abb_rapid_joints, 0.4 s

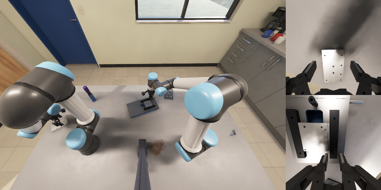R joints 24 16 115 132 91 94, 471 -90 833, 0 -1 -100, 94 35 0, 29. L joints -80 -4 143 139 90 -136, 247 715 811, -1 -1 -100, -83 -56 1, 84. Camera -86 -1 1616, 60 -1 -80, -1 -100 0
T_ROB_R: MoveAbsJ [24.4,15.9,115.5,131.6,90.8,94.2], vmax, fine, tool0;
T_ROB_R: g_MoveTo 29.1;
T_ROB_L: MoveAbsJ [-80.2,-4.3,143.2,138.6,90.2,-136.2], vmax, fine, tool0;
T_ROB_L: g_MoveTo 84.0;

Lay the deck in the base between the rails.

T_ROB_R: MoveAbsJ [20.3,8.9,115.5,124.4,90.7,78.8], vmax, fine, tool0;
T_ROB_L: MoveAbsJ [-80.4,1.1,145.1,146.2,90.2,-136.4], vmax, fine, tool0;
